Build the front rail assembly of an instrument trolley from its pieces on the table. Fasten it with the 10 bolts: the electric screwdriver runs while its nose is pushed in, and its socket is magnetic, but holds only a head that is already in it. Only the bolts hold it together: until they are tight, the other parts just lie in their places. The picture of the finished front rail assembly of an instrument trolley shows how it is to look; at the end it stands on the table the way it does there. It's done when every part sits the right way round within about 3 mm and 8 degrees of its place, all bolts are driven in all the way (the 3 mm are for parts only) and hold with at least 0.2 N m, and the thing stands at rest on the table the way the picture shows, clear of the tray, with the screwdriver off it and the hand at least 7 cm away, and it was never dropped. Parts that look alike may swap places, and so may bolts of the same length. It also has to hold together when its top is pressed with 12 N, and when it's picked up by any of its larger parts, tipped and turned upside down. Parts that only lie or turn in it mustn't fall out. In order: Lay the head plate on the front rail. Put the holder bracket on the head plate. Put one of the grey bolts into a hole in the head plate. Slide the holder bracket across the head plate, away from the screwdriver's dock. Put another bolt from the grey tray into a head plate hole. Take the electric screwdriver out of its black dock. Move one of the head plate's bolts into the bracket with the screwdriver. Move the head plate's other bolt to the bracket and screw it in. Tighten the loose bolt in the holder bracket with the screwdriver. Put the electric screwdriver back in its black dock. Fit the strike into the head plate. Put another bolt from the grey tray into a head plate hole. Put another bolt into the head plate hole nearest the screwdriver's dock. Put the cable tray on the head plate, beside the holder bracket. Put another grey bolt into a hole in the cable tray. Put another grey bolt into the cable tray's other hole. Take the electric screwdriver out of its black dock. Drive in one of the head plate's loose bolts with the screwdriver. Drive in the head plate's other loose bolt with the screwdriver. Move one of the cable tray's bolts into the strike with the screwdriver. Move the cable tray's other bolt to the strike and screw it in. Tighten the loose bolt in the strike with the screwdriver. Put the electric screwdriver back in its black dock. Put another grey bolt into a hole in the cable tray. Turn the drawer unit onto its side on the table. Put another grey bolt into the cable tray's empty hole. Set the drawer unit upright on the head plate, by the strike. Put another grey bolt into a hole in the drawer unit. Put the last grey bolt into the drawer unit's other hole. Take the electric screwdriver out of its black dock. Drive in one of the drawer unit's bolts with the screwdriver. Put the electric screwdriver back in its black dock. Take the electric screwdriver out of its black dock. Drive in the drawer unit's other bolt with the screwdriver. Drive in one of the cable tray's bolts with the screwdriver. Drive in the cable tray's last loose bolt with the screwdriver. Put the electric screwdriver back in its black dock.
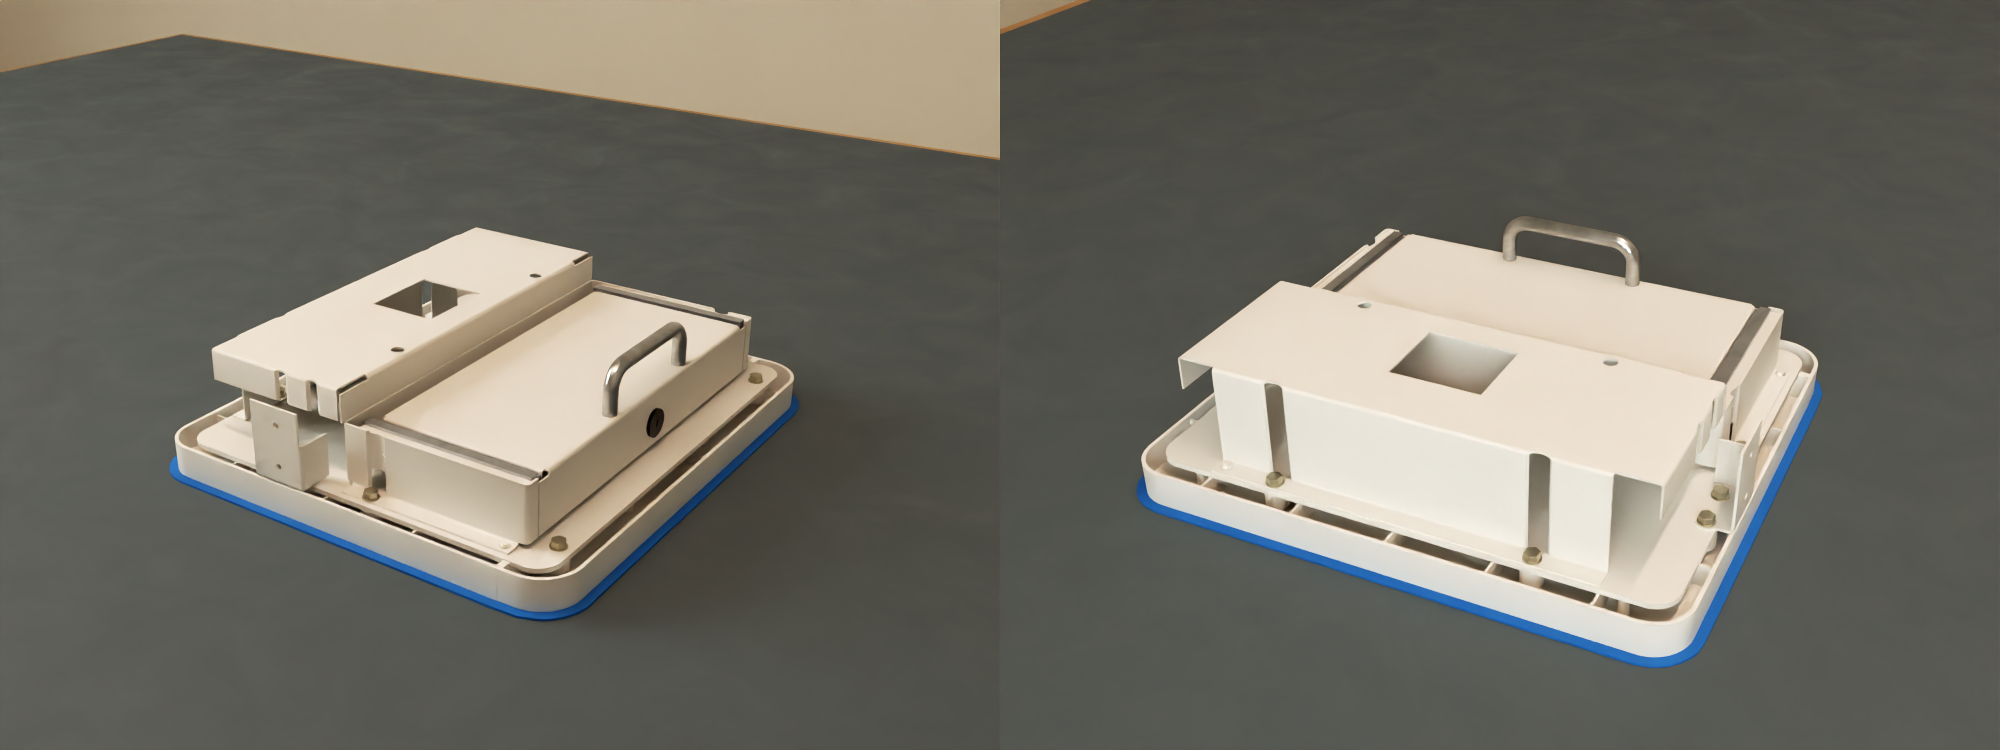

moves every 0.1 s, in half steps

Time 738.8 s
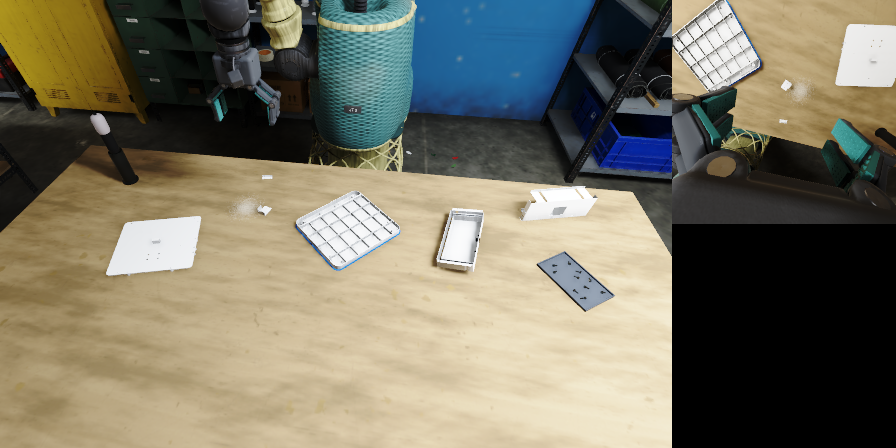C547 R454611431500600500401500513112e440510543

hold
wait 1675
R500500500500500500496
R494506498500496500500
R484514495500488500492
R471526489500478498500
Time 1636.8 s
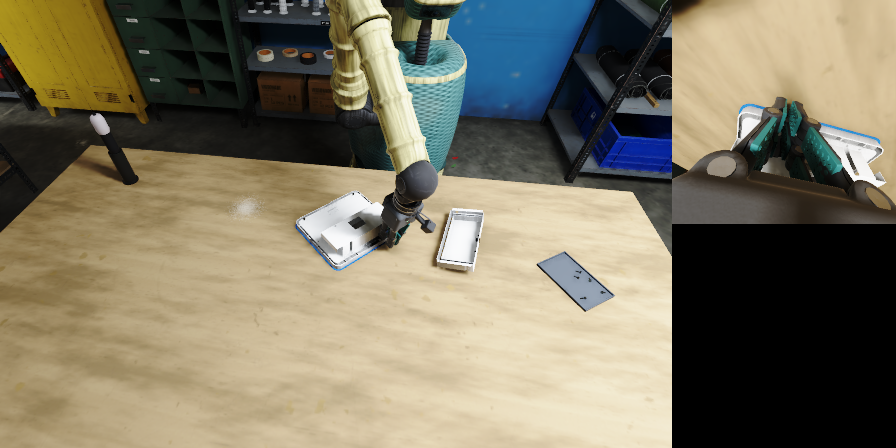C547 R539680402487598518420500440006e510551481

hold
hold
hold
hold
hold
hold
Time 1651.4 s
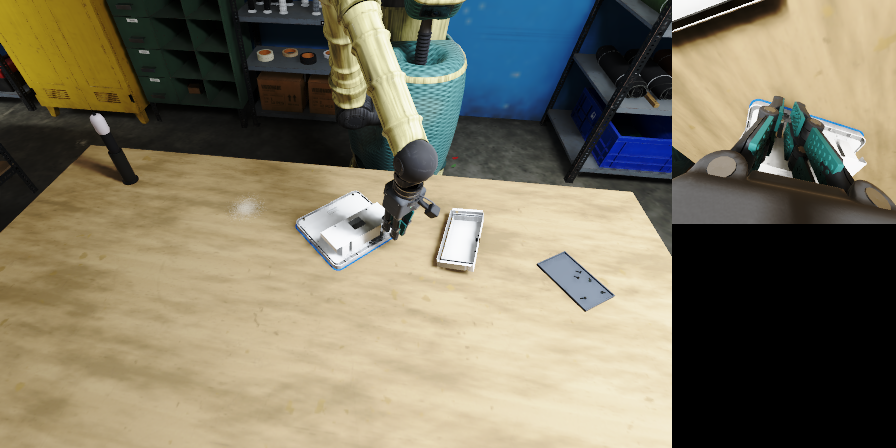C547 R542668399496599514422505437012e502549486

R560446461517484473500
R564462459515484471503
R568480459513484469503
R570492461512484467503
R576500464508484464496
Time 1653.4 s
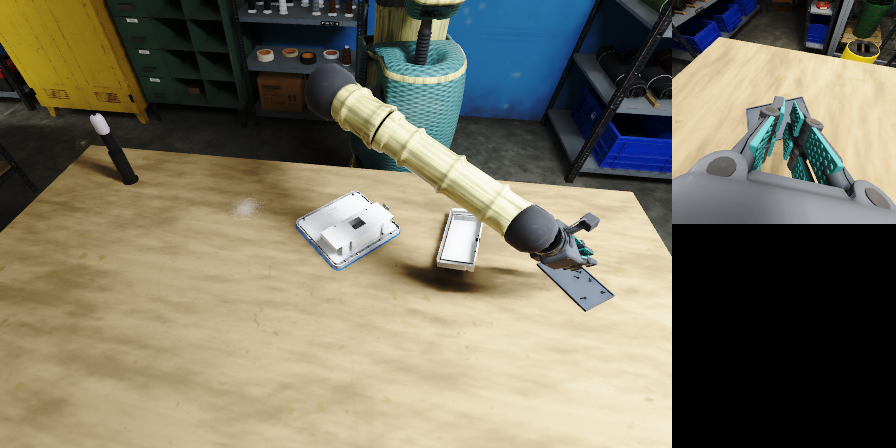C547 R638658366578560516503523403011e502598432

R592544492473496473500
R580556492475498475500
R570560497479498479500
R558556501483498483500
R536548502490500490500
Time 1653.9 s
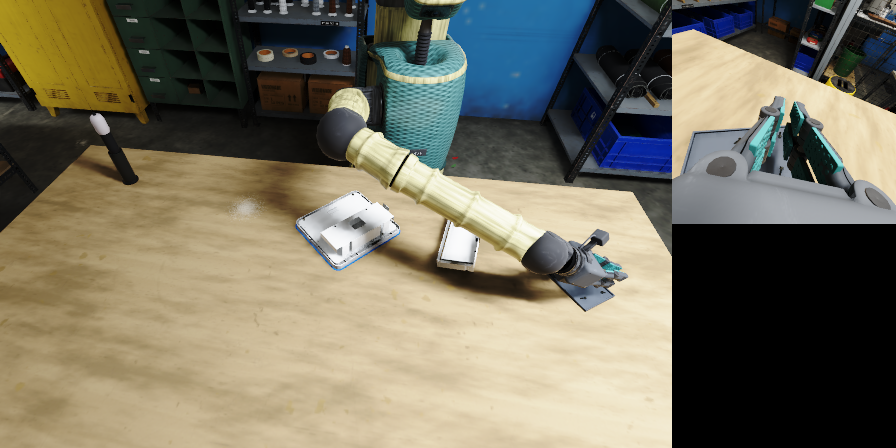C547 R659671364588546509509502400011e508618421

R514536501496500496500
R504516502
R502506502
hold
hold
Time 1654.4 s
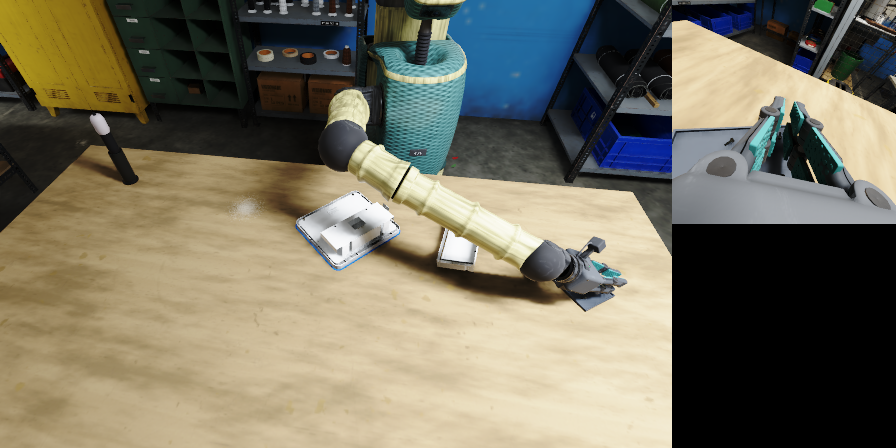C547 R660676365589545508509500400011e508622420

hold
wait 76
R502502500
R502510496
R502516494
R500516496
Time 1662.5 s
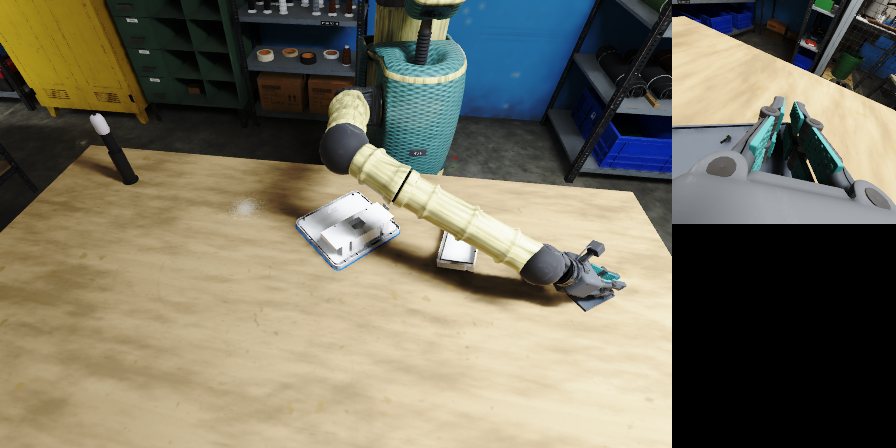C547 R661678364589545508509500400011e509624419

R500510498
hold
R502502500
R502500500500502500489
hold
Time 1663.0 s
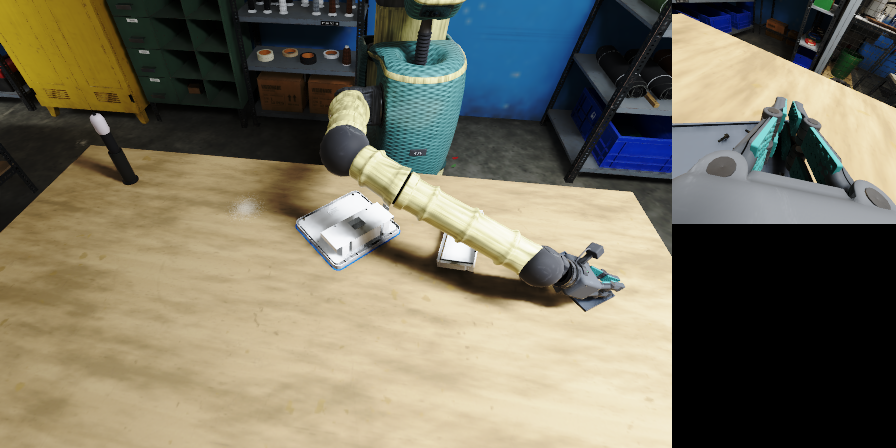C547 R661679364589545508508500400006e509625419

hold
hold
R500500500
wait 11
R500490500
R498480500
R496464502
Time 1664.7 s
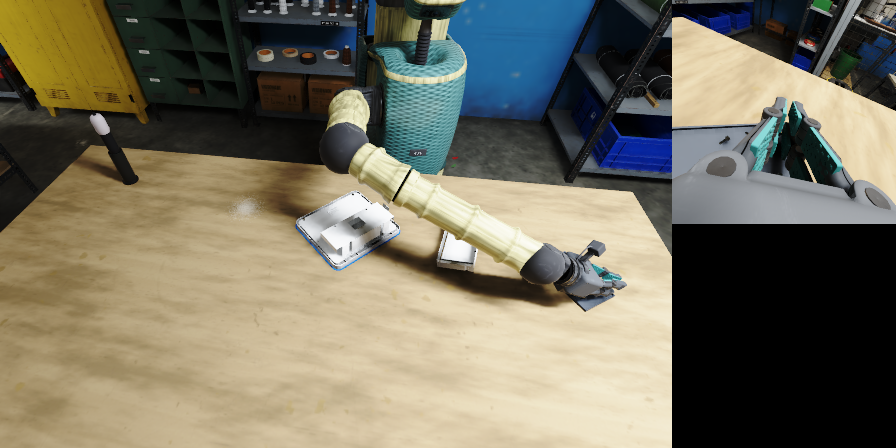C547 R661677363589545507508500400006e509623419

R498450502
R500444504
R502446504500498500500
R502456500
R502470498
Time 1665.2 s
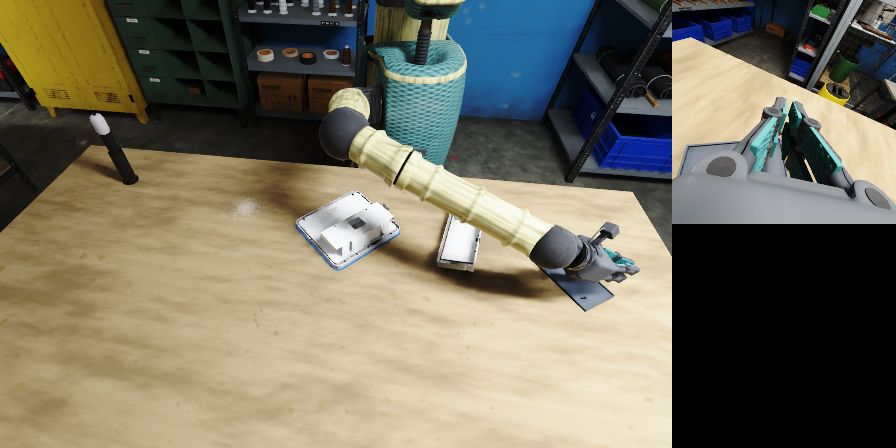C547 R661663364589545508509500400006e509616422

R500484500
hold
R500500500
hold
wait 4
B500500498
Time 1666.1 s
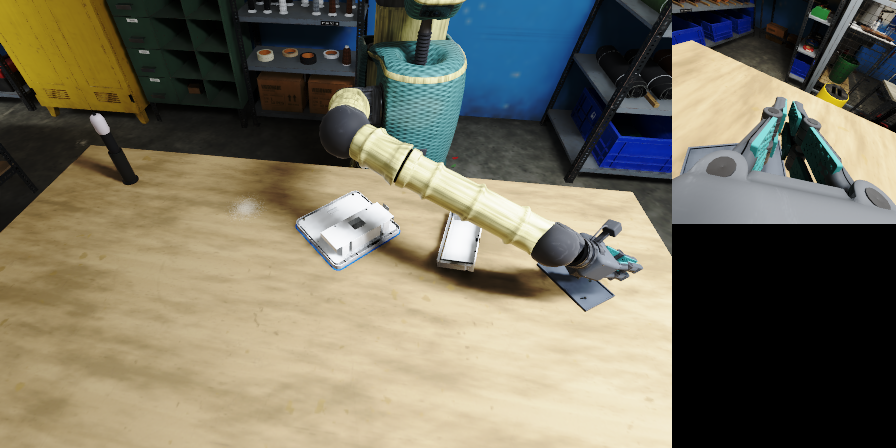C547 R661662364589544508509500400006e509615423

R490500496500502500500 B500500490
R469500489500506500500 B500500478
R441496479500508498500 B500500466
R427496477500508498500 B500500454
R425500478500510500500 B500500444
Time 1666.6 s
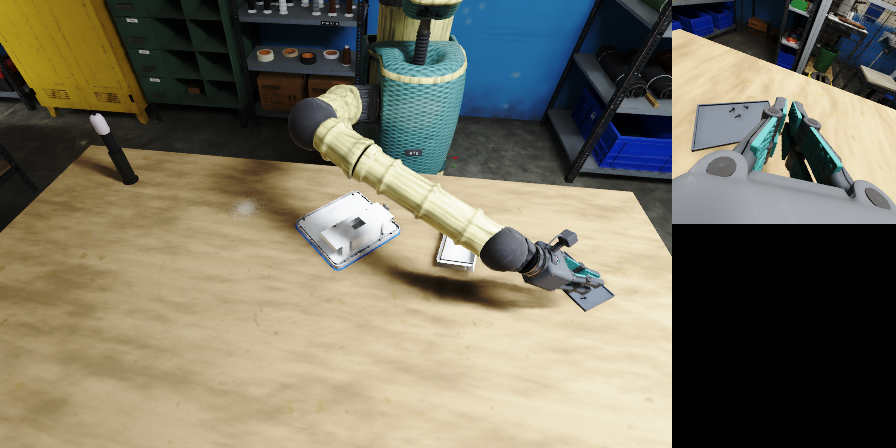C547 R630662353590544494494500400006e487614432

R429498483500510502500 B500500436
R438498491500508502500 B500500430
R448498494500506500500 B500500424
R458500498500504500500 B500500423
R478500501 B500500425
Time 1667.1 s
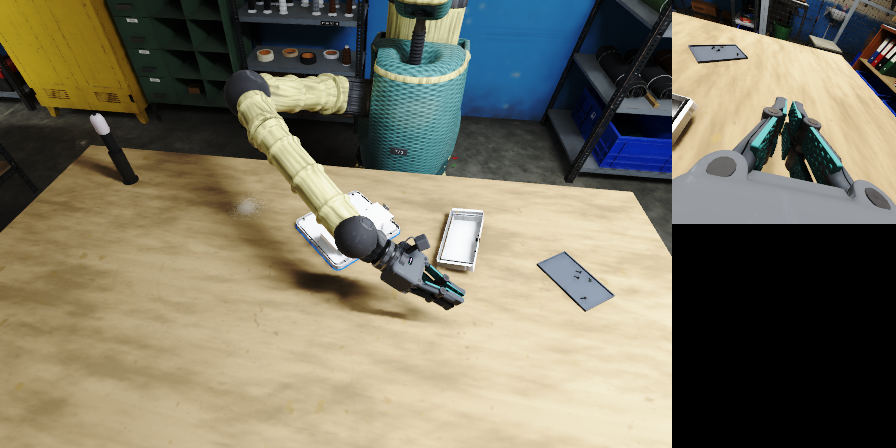C547 R555662346583544465461500408006e445613466

R498500502 B500500428
R512500499 B500500433
R524500495500498500500 B500500440
R541500490500496500500 B500500450
R555500485500494500500 B500500461
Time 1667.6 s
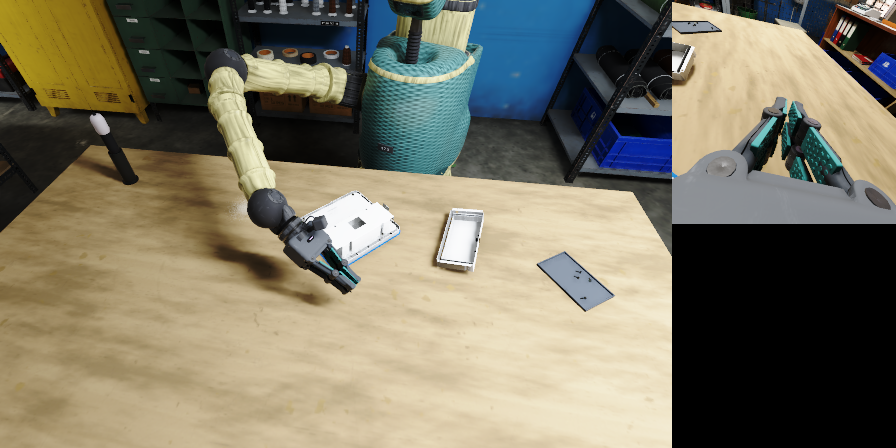C547 R508662355573544447441500419006e427613497

R567500481500492502500 B500500473
R575500477500490502500 B500500486
R579500476500490500500
R573502477500490500500
R551500486
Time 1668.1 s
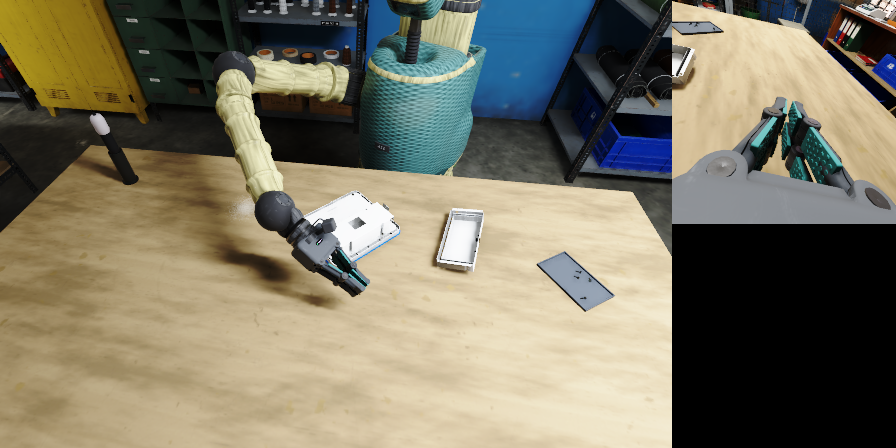C547 R517662353574545451445500417006e434614493

R524498495498498500500
R508498498
R504500498500498498500
hold
R498500500500500500500
